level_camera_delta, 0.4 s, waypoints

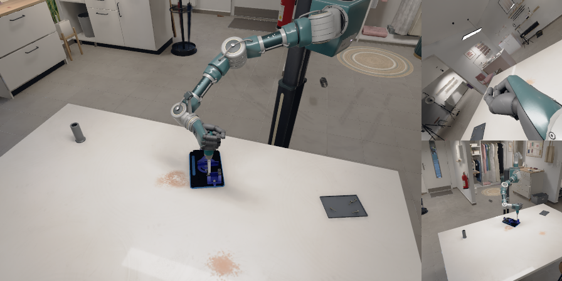R 58 621 706, 97 9 -21, -21 -3 -98, 0, tips 35 65 101, 20 40 66, 6 35 69, -9 30 67, -21 28 66. Base. Camera 886, 0 66 75, 100 0 0

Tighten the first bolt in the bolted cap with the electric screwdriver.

R499505500500500501500t499501499i499505491m500508487r498514486l500511480 B500500500
